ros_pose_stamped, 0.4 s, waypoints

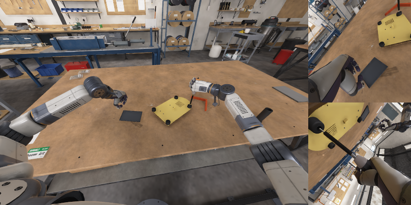R 801 -111 207, 94 34 -6, -34 93 -11, 0, tips 35 64 103, 20 38 68, 6 37 67, -10 33 63, -22 31 61. L 539 300 142, -1 0 -100, -98 18 1, 3, tips 18 -34 106, 18 -60 108, 6 -44 74, -10 -40 66, -22 -39 59. Base. Head 12 42. Camera 132 17 580, 73 15 -67, 20 -98 0
right_pose: {position: {x: 0.8012, y: -0.1114, z: 0.2074}, orientation: {x: -0.164, y: 0.710, z: 0.081, w: 0.680}}
right_gripper: {position: 0.0000}
right_thumb: {thumb_x: 0.0352, thumb_y: 0.0643, thumb_z: 0.1027}
right_index: {index_x: 0.0199, index_y: 0.0381, index_z: 0.0676}
right_middle: {middle_x: 0.0056, middle_y: 0.0367, middle_z: 0.0673}
right_ring: {ring_x: -0.0096, ring_y: 0.0326, ring_z: 0.0633}
right_little: {little_x: -0.0218, little_y: 0.0309, little_z: 0.0608}
left_pose: {position: {x: 0.5391, y: 0.3002, z: 0.1421}, orientation: {x: 0.642, y: -0.767, z: -0.001, w: 0.004}}
left_gripper: {position: 0.0031}
left_thumb: {thumb_x: 0.0175, thumb_y: -0.0338, thumb_z: 0.1064}
left_index: {index_x: 0.0184, index_y: -0.0601, index_z: 0.1076}
left_middle: {middle_x: 0.0062, middle_y: -0.0438, middle_z: 0.0744}
left_ring: {ring_x: -0.0101, ring_y: -0.0404, ring_z: 0.0661}
left_little: {little_x: -0.0217, little_y: -0.0391, little_z: 0.0593}
base: {forward: 0.0000, left: 0.0000, turn_left: 0.000}
head: {pan: 0.206, tilt: 0.731}

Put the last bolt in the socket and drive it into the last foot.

right_pose: {position: {x: 0.8017, y: -0.1107, z: 0.1953}, orientation: {x: -0.166, y: 0.711, z: 0.079, w: 0.679}}
right_thumb: {thumb_x: 0.0347, thumb_y: 0.0656, thumb_z: 0.1020}
right_index: {index_x: 0.0205, index_y: 0.0471, index_z: 0.0576}
right_middle: {middle_x: 0.0051, middle_y: 0.0458, middle_z: 0.0576}
right_ring: {ring_x: -0.0106, ring_y: 0.0436, ring_z: 0.0533}
right_little: {little_x: -0.0212, little_y: 0.0387, little_z: 0.0470}
left_pose: {position: {x: 0.5388, y: 0.3002, z: 0.1424}, orientation: {x: 0.642, y: -0.767, z: 0.000, w: 0.004}}
left_gripper: {position: 0.0033}
left_thumb: {thumb_x: 0.0181, thumb_y: -0.0347, thumb_z: 0.1067}
left_index: {index_x: 0.0184, index_y: -0.0599, index_z: 0.1075}
left_middle: {middle_x: 0.0062, middle_y: -0.0441, middle_z: 0.0741}
left_ring: {ring_x: -0.0101, ring_y: -0.0404, ring_z: 0.0658}
left_little: {little_x: -0.0216, little_y: -0.0391, little_z: 0.0594}
base: {forward: 0.0000, left: 0.0001, turn_left: 0.000}
head: {pan: 0.205, tilt: 0.731}
